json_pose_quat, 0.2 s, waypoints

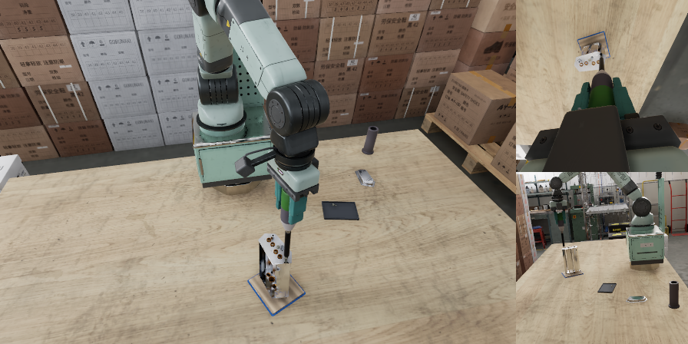R 497 63 339, 0 0 -100, 95 32 0, 36. Camera 904 -67 800, -75 13 -65, 18 98 -1
{"arm": {"position": [0.497, 0.063, 0.339], "rotation": [0.002, 0.585, 0.811, 0.000], "gripper": 0.036}}

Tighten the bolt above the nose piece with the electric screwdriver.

{"arm": {"position": [0.496, 0.063, 0.340], "gripper": 0.000}}
